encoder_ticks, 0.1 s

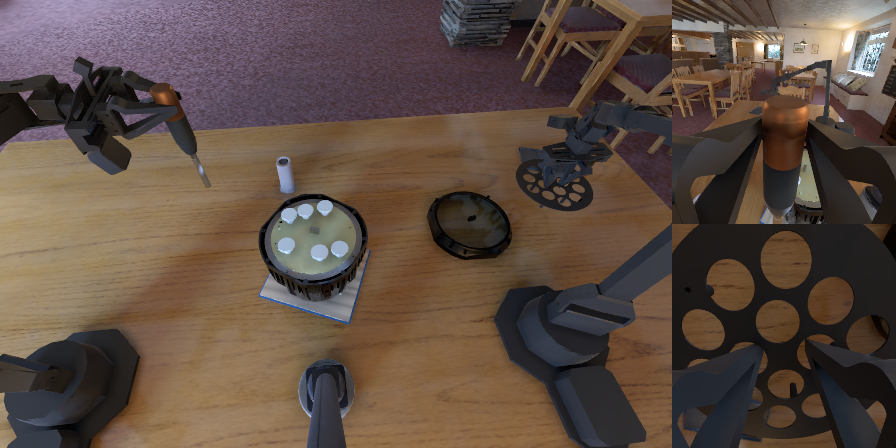R joints -23 8 107 0 66 -23, 399 -614 86, -2 0 -100, 0 100 0, 34. L joints 17 -16 108 86 71 88, 329 184 405, 3 -100 -7, -100 -3 0, 30. Head -6 54. Camera -87 -8 659, 59 -6 -81, -10 -99 0
1788,2138,3267,2044,2801,1789,34,2246,1869,3280,3032,2854,3054,30,1980,2662

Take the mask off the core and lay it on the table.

1743,2161,3280,2043,2766,1853,32,2246,1869,3280,3032,2854,3054,25,1980,2662
